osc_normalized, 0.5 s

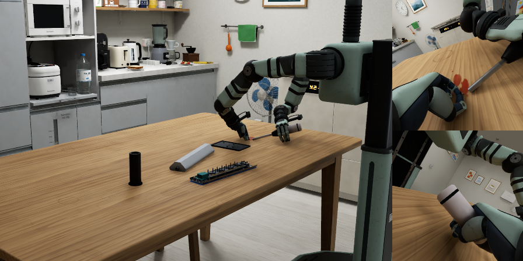R 336 -50 781, -49 32 -81, -24 84 48, 0, tips 12 41 100, 18 42 103, 4 30 97, -10 36 99. L 511 8 759, -40 -23 -89, -49 87 0, 0, tips 15 -34 90, 16 -44 91, 6 -37 54, -9 -36 48. Base. Camera -757 1889 1326, 63 -75 -23, -76 -65 1

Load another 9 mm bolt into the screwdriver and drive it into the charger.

[0.000, 0.000, 0.000, 0.000, 0.000, 0.000, 1.00, 0.000, 0.000, 0.000, 0.000, 0.000, 0.000, 0.000, 0.000, 0.000, 0.000, 0.000, 0.000, -0.005, -0.003, -0.016, 0.000, 0.000, 0.000, 1.00, -0.002, 0.006, 0.007, 0.000, 0.000, 0.000, 0.000, 0.000, 0.000, 0.000, 0.000, 0.000, 0.000, 0.000, 0.000]
